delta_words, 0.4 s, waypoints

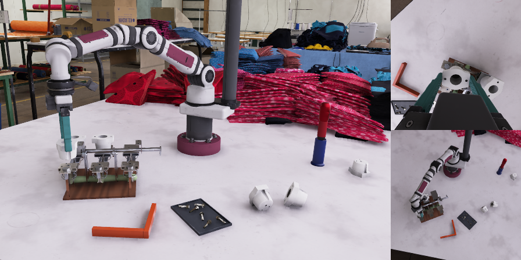R -344 339 932, 0 100 0, -44 0 90, 63. Camera 495, 1 30 95, 100 -3 0

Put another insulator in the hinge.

R away 1 cw 49 close 13
